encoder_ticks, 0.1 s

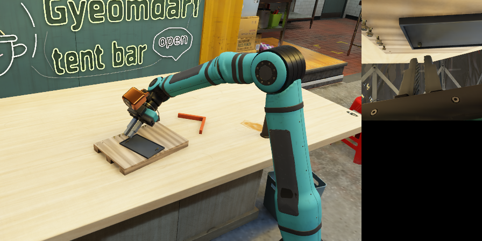R joints -6 16 104 55 81 -131, 713 247 68, -23 79 -57, -92 -37 -14, 10. Base. Camera -257 784 725, 68 -56 -47, -60 -80 7
1982,2232,3235,2674,2969,558,10,0,0,2048

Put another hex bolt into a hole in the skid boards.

1981,2238,3242,2676,2961,548,10,0,0,2048
